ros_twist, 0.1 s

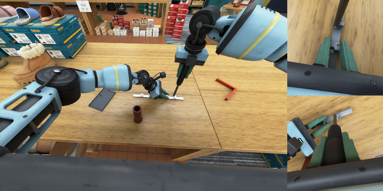R 571 -162 948, -2 1 -100, -17 -99 -1, 27. L 567 -117 782, -1 -74 -67, -100 2 0, 19. Base. Camera 203 4 1258, 60 3 -80, 5 -100 0

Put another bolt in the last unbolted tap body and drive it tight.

right_twist: {linear: {x: -0.001, y: -0.001, z: -0.004}, angular: {x: 0.00, y: 0.00, z: 0.00}}
right_gripper: {position: 0.000}
left_twist: {linear: {x: 0.000, y: 0.000, z: 0.000}, angular: {x: 0.00, y: 0.00, z: 0.00}}
left_gripper: {position: 0.000}
cmd_vel: {linear: {x: 0.000, y: 0.000}, angular: {z: 0.00}}
